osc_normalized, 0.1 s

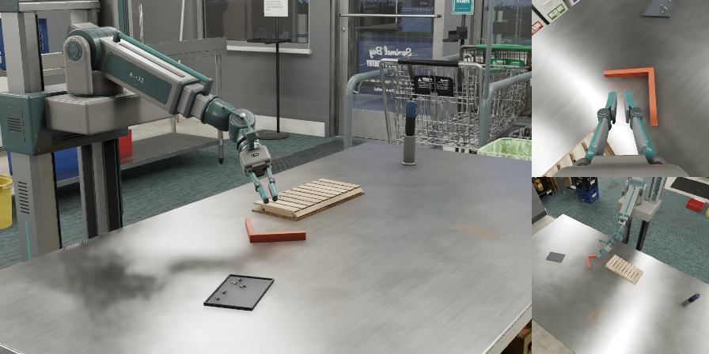R 651 -3 84, 67 -41 -62, -64 -74 -21, 11. Base. Camera 1687 -1411 578, -58 78 -25, 81 59 -1

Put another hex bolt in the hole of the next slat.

[0.062, -0.138, 0.000, 0.060, 0.056, -0.019, 0.77, 0.000, 0.000, 0.000]
